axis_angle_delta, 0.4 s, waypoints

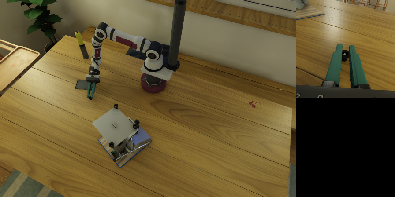R 278 -313 33, 91 32 -27, 34 -94 2, 13. Camera 768 315 1054, -51 -23 -83, -41 91 -1

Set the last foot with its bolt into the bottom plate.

position: 0.1 0.3 2.0; rotation: -0.15 0.95 0.26 1.7
